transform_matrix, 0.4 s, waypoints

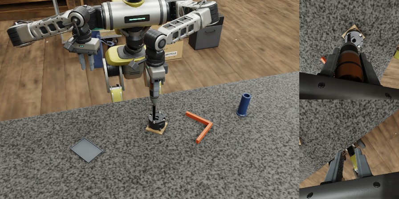R 314 -251 267, 0 0 -100, -42 -91 0, 24. L 481 -16 232, 0 0 -100, -100 3 0, 38. Base. Camera 1242 -236 842, -74 20 -64, 25 97 1
right matrix: 0.906 -0.423 -0.003 0.314 -0.423 -0.906 0.001 -0.251 -0.003 0.001 -1.000 0.267; gripper: 0.024
left matrix: -0.028 -1.000 0.002 0.481 -1.000 0.028 0.003 -0.016 -0.003 -0.002 -1.000 0.232; gripper: 0.038
base: 0.000 0.000 0.000

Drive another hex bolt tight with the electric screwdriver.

right matrix: 0.906 -0.423 -0.003 0.313 -0.423 -0.906 0.001 -0.251 -0.003 0.000 -1.000 0.267
left matrix: -0.027 -1.000 0.000 0.481 -1.000 0.027 0.002 -0.017 -0.002 0.001 -1.000 0.230; gripper: 0.028
